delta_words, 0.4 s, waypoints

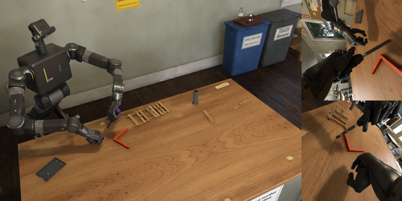R -396 1201 1189, -1 100 0, 98 1 21, 3, tips 17 34 106, 18 60 108, 7 44 74, -10 40 66, -21 39 60. L -247 1089 1249, 45 72 -53, 72 6 70, 0, tips 64 -96 79, 21 -30 74, 5 -27 63, -11 -25 60, -29 -45 74. Base. Camera 2001, -3 59 80, 100 5 0

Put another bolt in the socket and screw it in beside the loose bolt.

R left 100 down 5 near 75 ccw 10 open 1t500500500i500500500m500500500r500500500l501500499 L left 81 up 73 near 34 tipnear 11 cw 3 tipleft 5t500500501i500500497m500498499r500498498l500500500 B500500500
